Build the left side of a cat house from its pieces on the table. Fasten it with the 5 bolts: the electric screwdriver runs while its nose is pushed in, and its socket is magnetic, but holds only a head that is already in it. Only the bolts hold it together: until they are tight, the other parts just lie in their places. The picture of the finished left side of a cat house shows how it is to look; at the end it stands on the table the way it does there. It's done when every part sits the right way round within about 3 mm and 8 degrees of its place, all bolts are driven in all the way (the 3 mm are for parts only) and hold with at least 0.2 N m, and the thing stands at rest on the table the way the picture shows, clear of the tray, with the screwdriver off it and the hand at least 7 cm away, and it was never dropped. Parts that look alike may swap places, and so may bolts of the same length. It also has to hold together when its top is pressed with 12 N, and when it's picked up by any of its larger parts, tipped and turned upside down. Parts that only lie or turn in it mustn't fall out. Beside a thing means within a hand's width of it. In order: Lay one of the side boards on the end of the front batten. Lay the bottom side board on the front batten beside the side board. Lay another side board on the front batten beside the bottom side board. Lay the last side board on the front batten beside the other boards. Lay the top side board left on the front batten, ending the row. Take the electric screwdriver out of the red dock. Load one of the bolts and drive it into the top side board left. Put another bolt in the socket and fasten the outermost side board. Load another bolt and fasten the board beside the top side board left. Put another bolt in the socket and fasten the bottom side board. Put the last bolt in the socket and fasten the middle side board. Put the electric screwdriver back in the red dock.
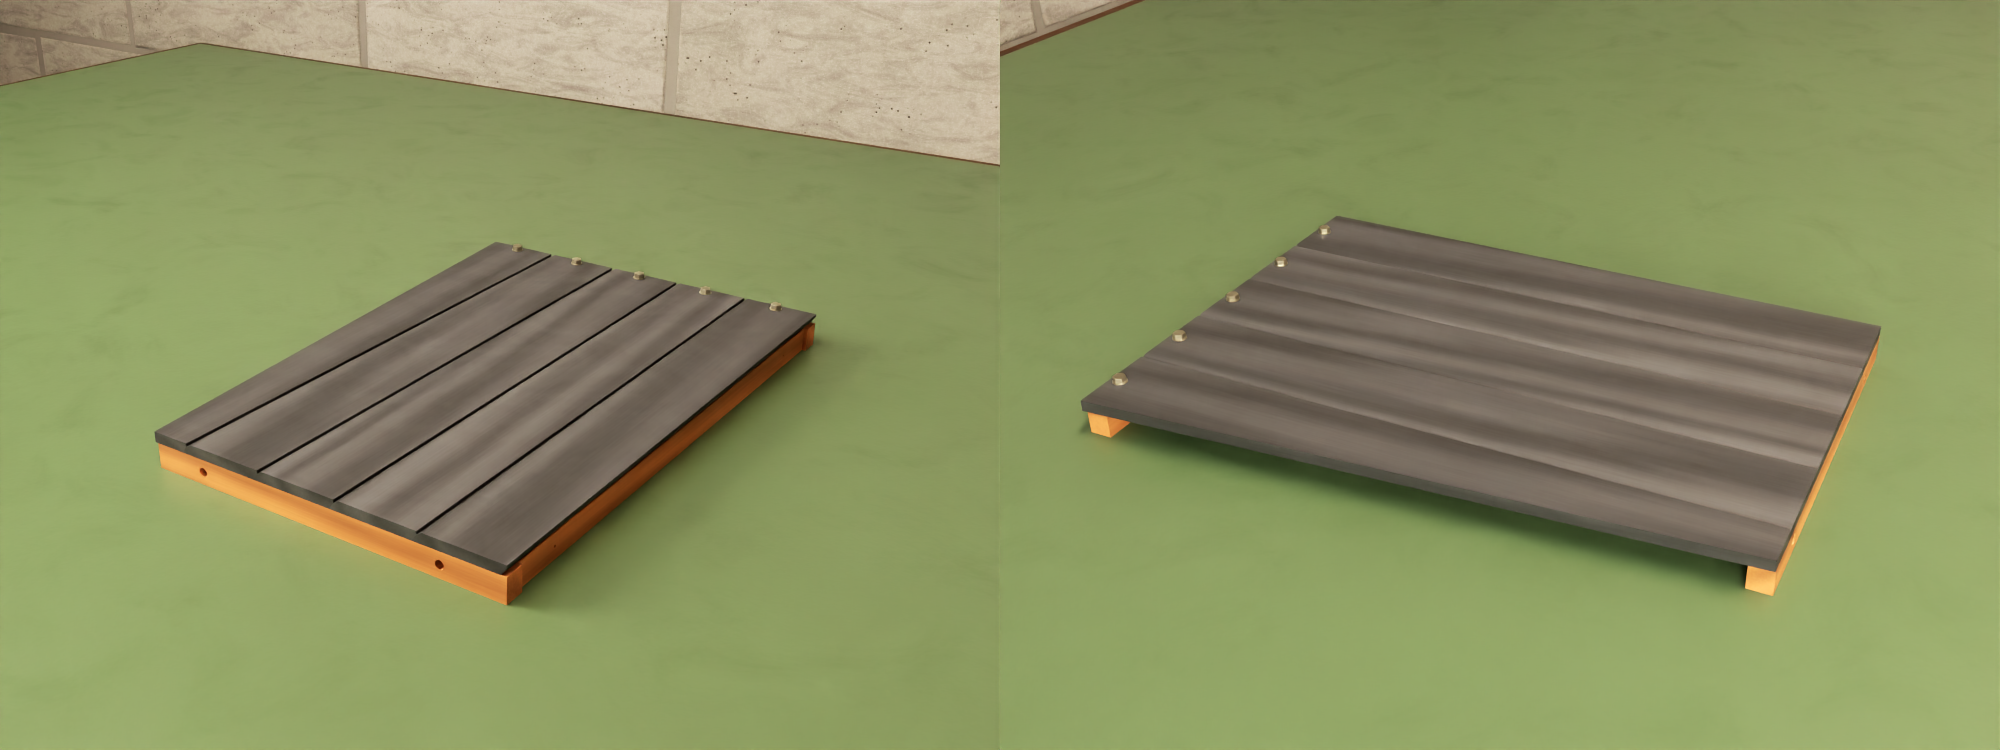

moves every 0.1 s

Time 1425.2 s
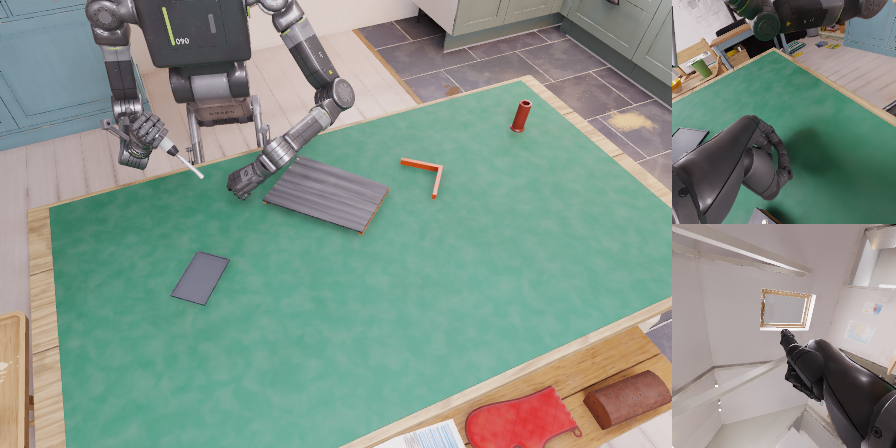C550 R394685496571437532500455411000t557599578i522538569m505537569r489534567l472542572e335744572 L431767503491595528596501529000t518458605i519448606m507455563r490457556l478459551e499725561

L504494491504500501500t500499499i500500499m500500502r500502503
L504497488504500501500t499506501i499494501m500501506r500502506l501502505
L504498488503500501500t499509501i498492501m500503509r500502509l501502507
L501499492502500501500i499493502m499501509
Ll500500504
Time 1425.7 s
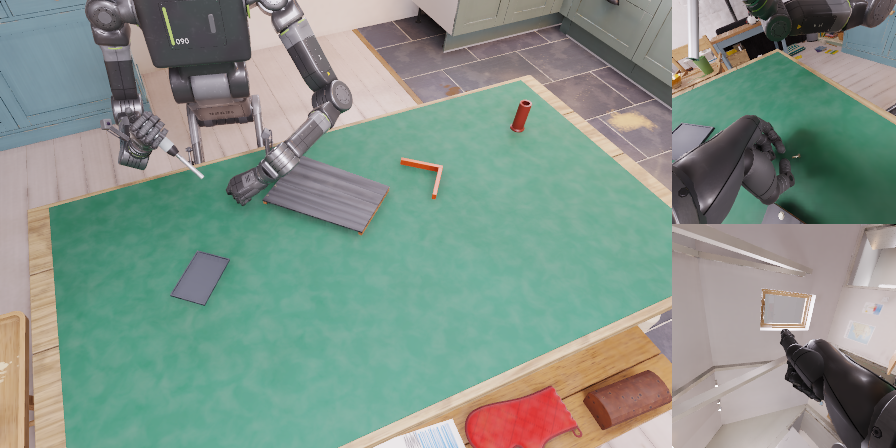C550 R394685496571437532500455411000t557599578i522538569m505537569r489534567l472542572e335744572 L432766499489594533596501529002t517466606i518440608m506457573r490460565l479461558e497724556

L500499499l500500502
hold
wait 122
R499501503497499501500 L500498500
R499505507494498504500 L500496500
R499512513489496507500 L499492499500502500500
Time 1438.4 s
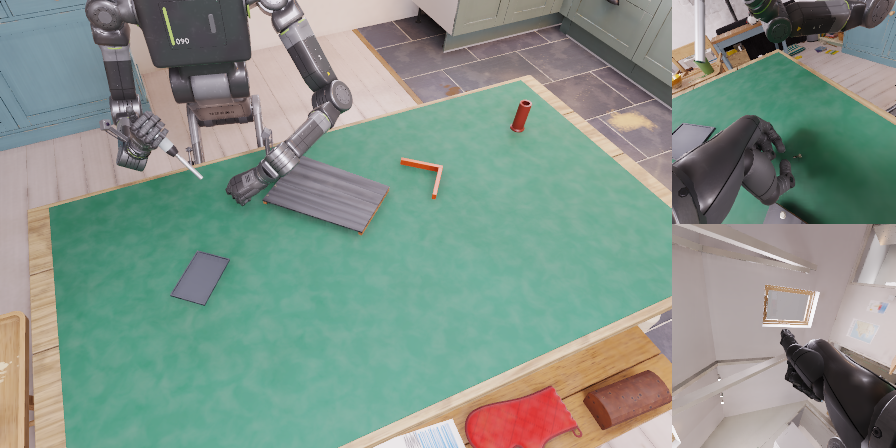C550 R394687498572441536503451413000t557599578i522538569m505537569r489534567l472542572e334744571 L432765499489594533596501529004t517467606i518439608m506457574r490460566l479461560e497723556

R500519521483493510500 L498489499500506500500
R500524527478491513500 L496490499500512500500
R498527530476491514500 L494492499500518500500
R497527531476490514500 L494497500500519500500
R498526531475489513500 L496502500500516500500
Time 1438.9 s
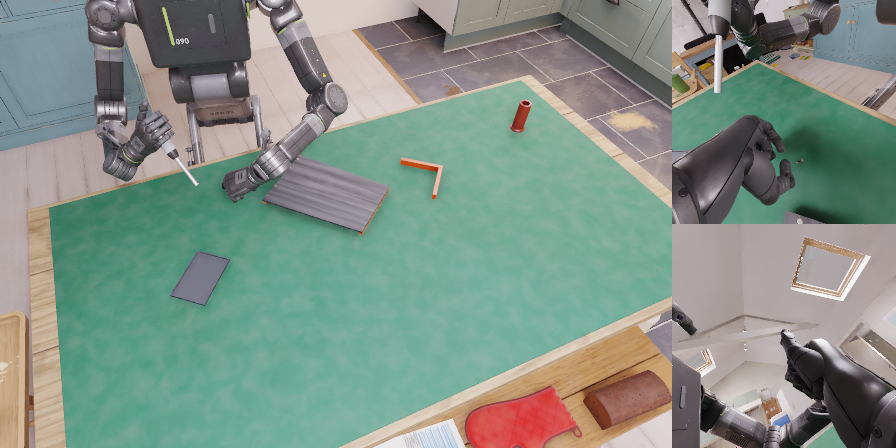C550 R394701513574476563528427438000t556599578i522538569m505537569r489534567l472542572e324742567 L431762498498594535600501505004t517467606i518439608m506457574r490460566l479461560e494721548

R499525531475488513500 L498507500500509500500
R500525531475488513500 L499510499500504500500
R500525531475487512500 L500509500
R501526533474487512500 L500507501
R500526532475486511500 L500504501
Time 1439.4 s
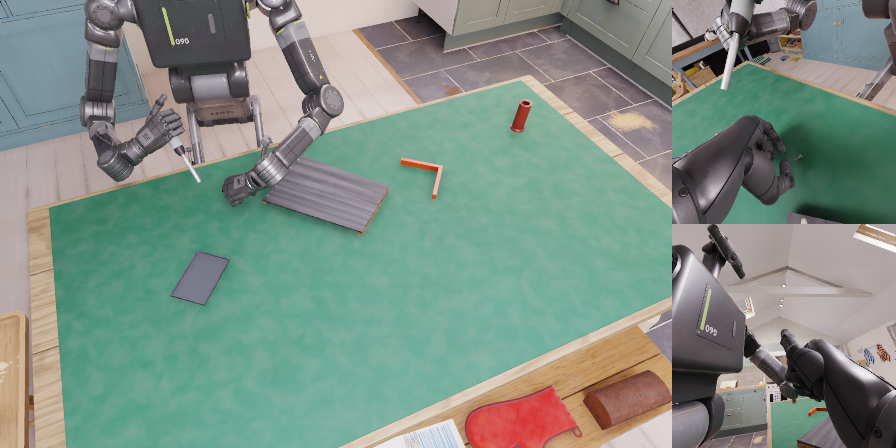C550 R393717530559520578554418480000t556599578i522538569m505537569r489534567l472542572e316738560 L430766498500594535600501499004t517467606i518439608m506457574r490460566l479461560e491721546

R500524530477487510500
R500518524481489508500
R500512518486492506500
R499505511492495503500
R500501505496498501500
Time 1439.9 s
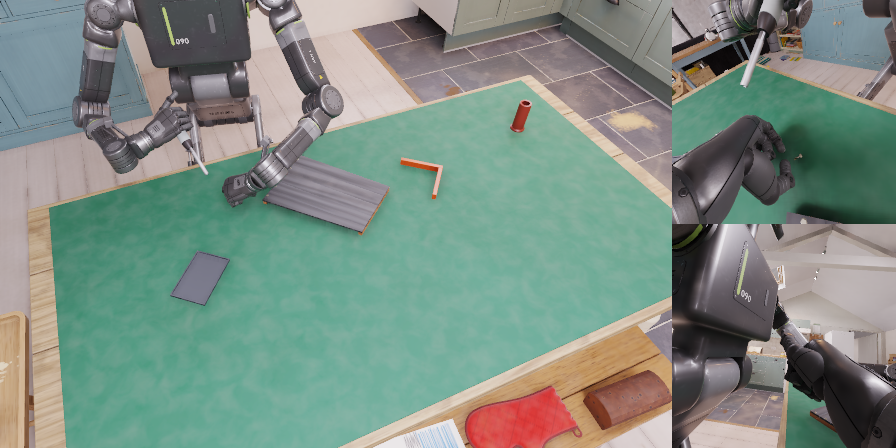C550 R393725539544544578563423508000t556599578i522538569m505537569r489534567l472542572e313736557 L430767498500594535600501499004t517467606i518439608m506457574r490460566l479461560e491721546

hold
R500499500
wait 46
L500500502
L500501504500499500500
L501503507500498499500
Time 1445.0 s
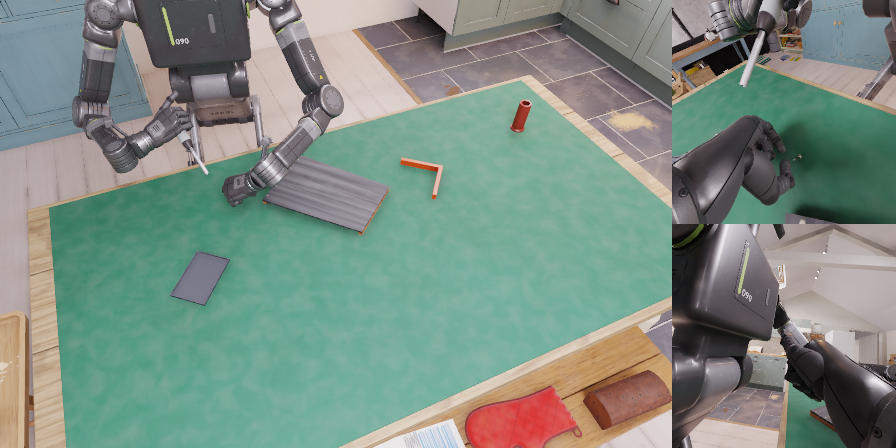C550 R393725539544544578563423508000t556599578i522538569m505537569r489534567l472542572e313736557 L430767499500594535600501500004t517467606i518439608m506457574r490460566l479461560e491721547

L501505509500498499500
L501507509500498500500
L501507506499498500500
L501507503
L500507502
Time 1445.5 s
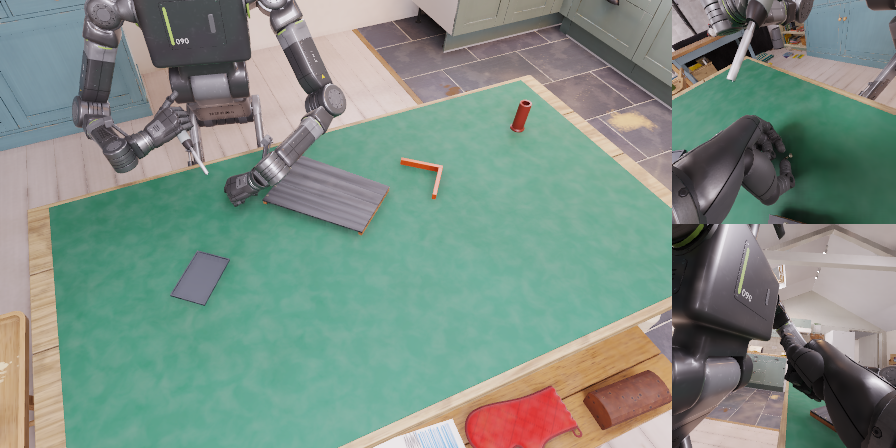C550 R393725539544544578563423508000t556599578i522538569m505537569r489534567l472542572e313736557 L431770502499594534600500503004t517467606i518439608m506457574r490460566l479461560e493723550

L500505501
hold
L500500500
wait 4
L500500501
L500501501t500498500i500503500
Li500503499
Lt501495498i501505498m500500497r500500498l500500498
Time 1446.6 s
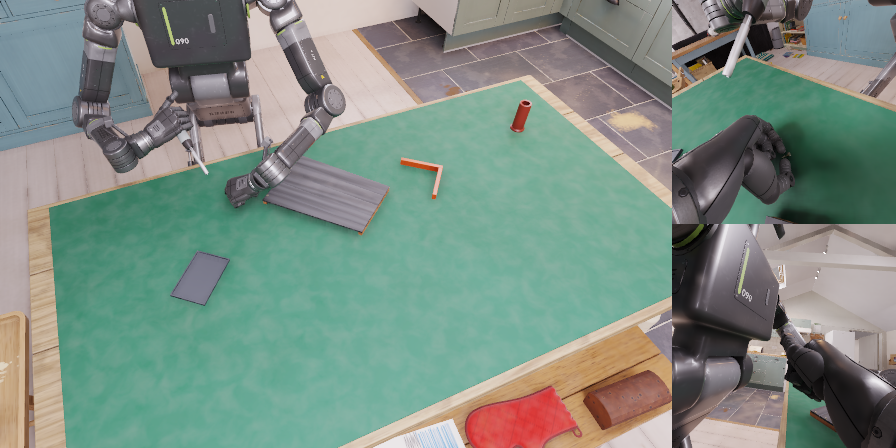C550 R392725539544544578563423508000t556599578i522538569m505537569r489534567l472542572e313736557 L430772502499594534600500503001t517465606i518441607m506457574r490460566l479461560e492724551

Lt501493496i501507496r500500497
Lt501493497m500500497l501500497
L500500500m500500497r500500497l501499497
Li500503499m500500497r500500497
L500500501t500497499m500500497l500500498
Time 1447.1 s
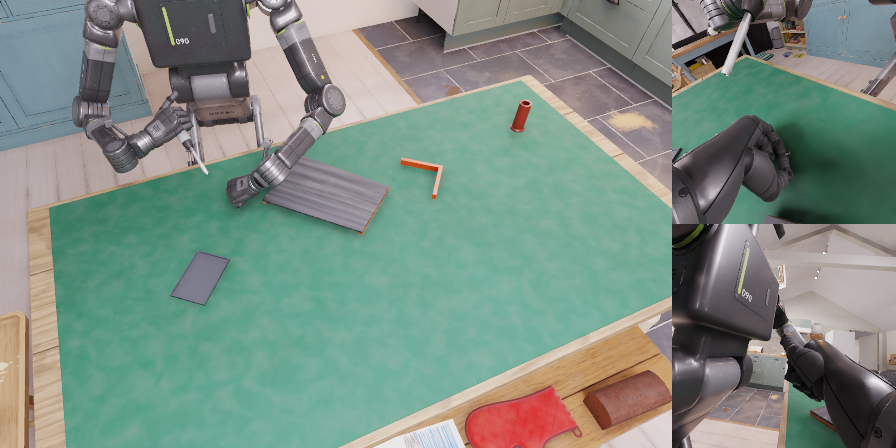C550 R393725539544544578563423508000t556599578i522538569m505537569r489534567l472542572e313736557 L431772502499594534600500503000t518459603i519447604m506457568r490460561l479460555e492724551

Lt500496499i500503500m500500497r500500497l500500498
L500501501m500500497l500500498
Li500503500m500500497r500499497l500499498
Lt500495498m500499498l500499498
Lm500499498r500499498
Li500503500m500499499r500499499l500499499
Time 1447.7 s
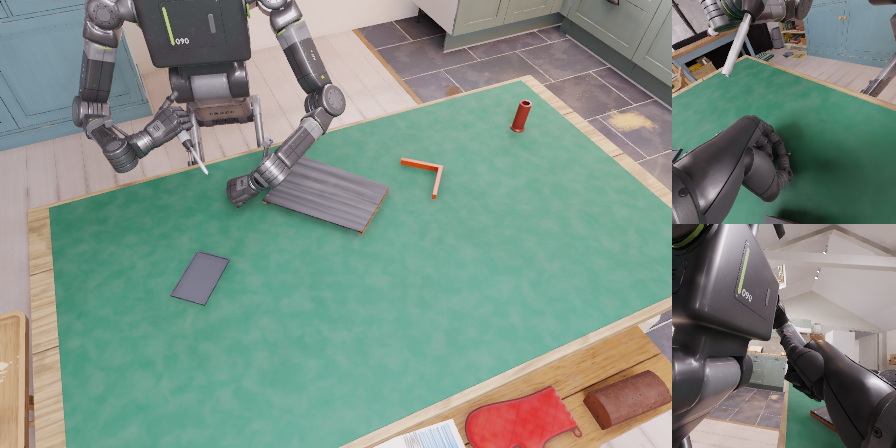C550 R393725539544544578563423508000t556599578i522538569m505537569r489534567l472542572e313736557 L430772502499594534600500503000t518459604i519448605m506456563r490459557l479459552e492724551

Lm500499499l500499499
Li501504499r500499499
Lr500499499
Lr500498499e493506503
Lt501493497i501505499
L500501501t501489494i501509496
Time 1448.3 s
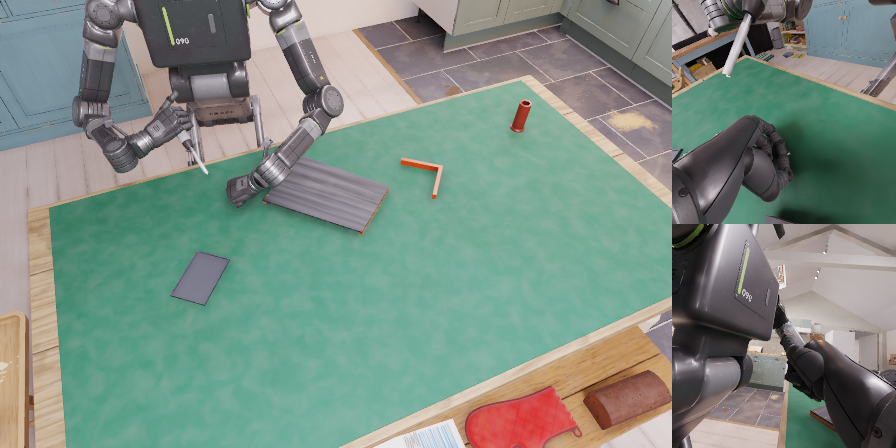C550 R393725539544544578563423508000t556599578i522538569m505537569r489534567l472542572e313736557 L430772502499594534600500503000t518459605i520448605m506455563r490457556l478458551e491725552

L501500501t502488493i501510495
L501499501t502487493
L501497501i502510494
L500494501t502487493
L500491501t502486492i502511493
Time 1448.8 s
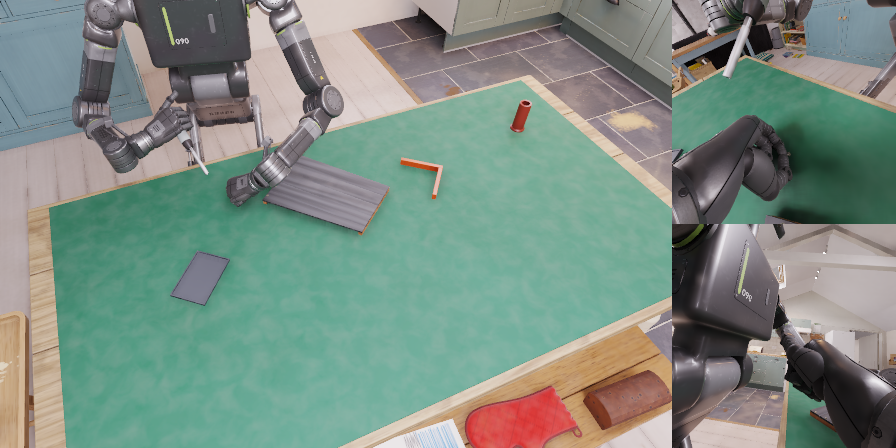C550 R393725539544544578563423508000t556599578i522538569m505537569r489534567l472542572e313736557 L431771502499594534600500503000t517458605i519448606m506455563r490457556l478458551e491725552

hold
L500499500
Li502512492
hold
hold
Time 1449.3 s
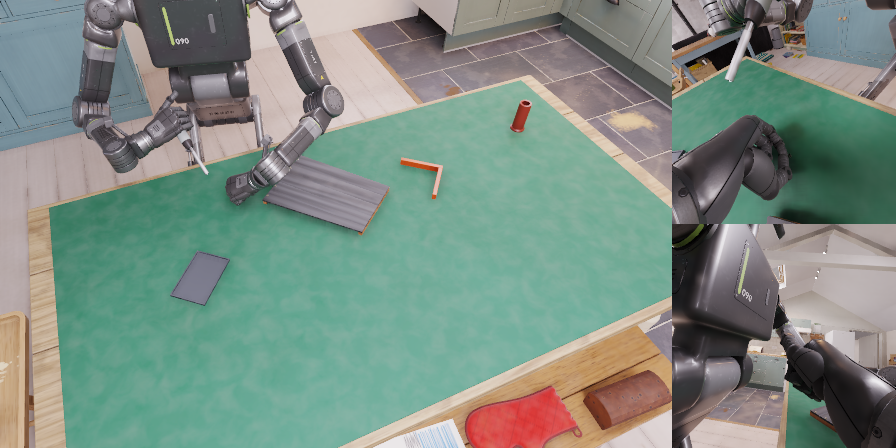C550 R393725539544544578563423508000t556599578i522538569m505537569r489534567l472542572e313736557 L430770502499594534600500503000t517458605i520448607m506455563r490457556l478458551e491725552

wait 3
L500497501
L500495500
L500495500
hold
hold
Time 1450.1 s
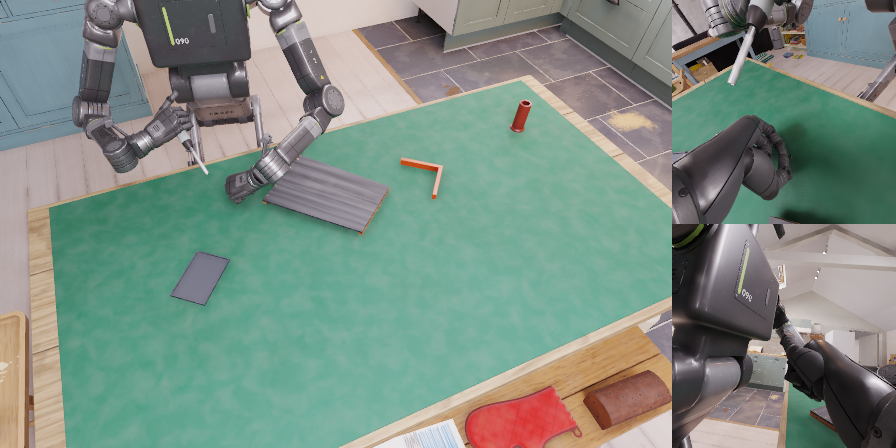C550 R393725539544544578563423508000t556599578i522538569m505537569r489534567l472542572e313736557 L430769502499594534600500503000t517458605i520448607m506455563r490457556l478458551e492724551

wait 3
L501499500t502488492i502511493m500500501r499500501
L501498498t501493496i501506497m500501504r500502504l501501503
L501497495t500503500i499497500m500500506r500503508l501503505
L500496493t500507501i499493501m500500506r500502505l501502507
L500496493t500506501m500500506
L500496493t500506501i499494501r500500502l500500504
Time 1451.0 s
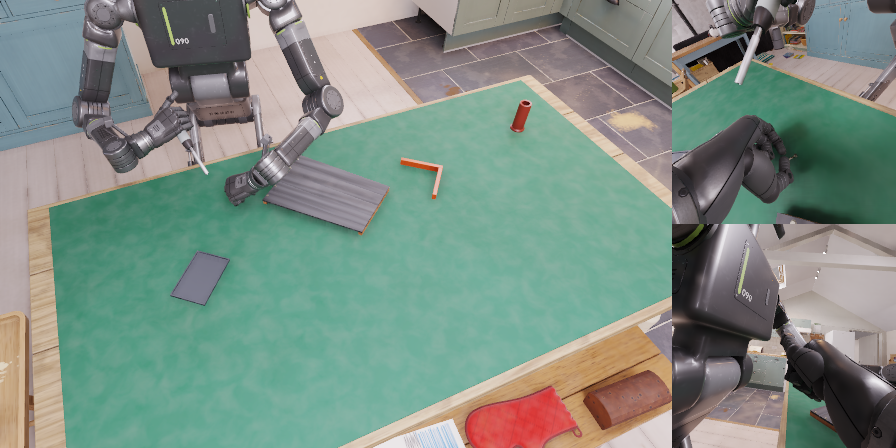C550 R393725539544544578563423508000t556599578i522538569m505537569r489534567l472542572e313736557 L431768500499594534600500503000t517463606i519443607m506456570r490459562l479461558e491723549

L500496495l500500502
Lm500500502r500500502
Lr500500502
hold
Lm500501501
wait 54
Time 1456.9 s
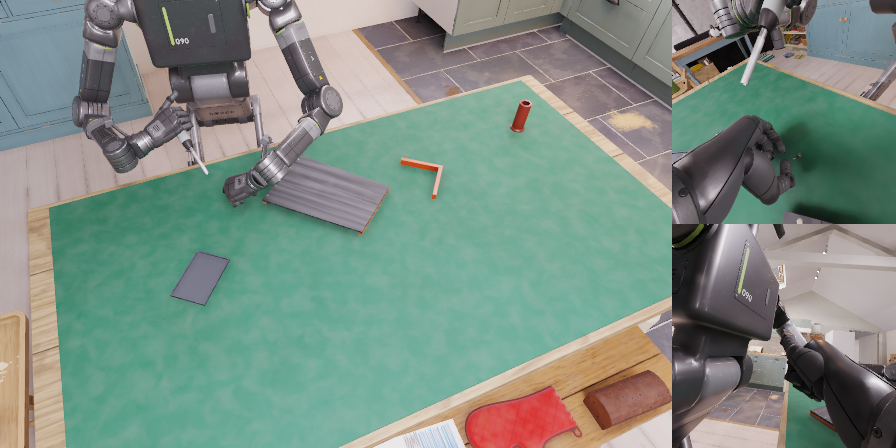C550 R393725539544544578563423508000t556599578i522538569m505537569r489534567l472542572e313736557 L431767499499594534600500503004t517467607i518439608m506457574r490460566l479461560e490723548

L500500503
L500501506
L500504509
L499505509
L499507507
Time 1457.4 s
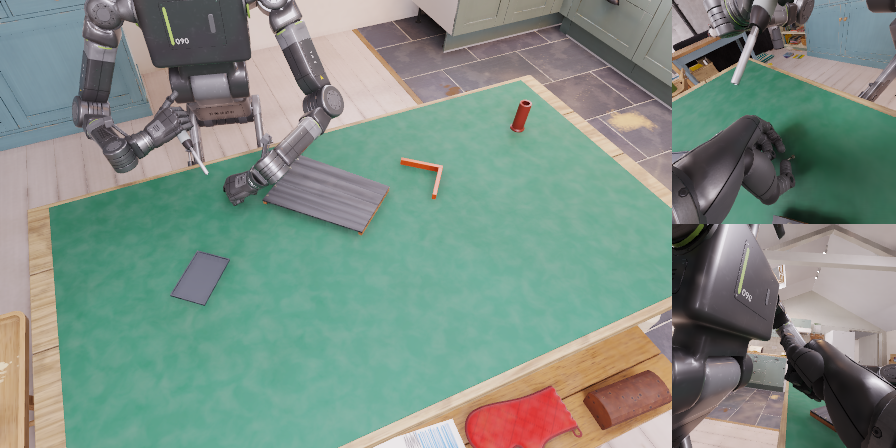C550 R393725539544544578563423508000t556599578i522538569m505537569r489534567l472542572e313736557 L430769502499594534600500503004t517467607i518439608m506457574r490460566l479461560e491724550

L499508505
L500508503501499501500
L500506502
L500503501500500500500
hold
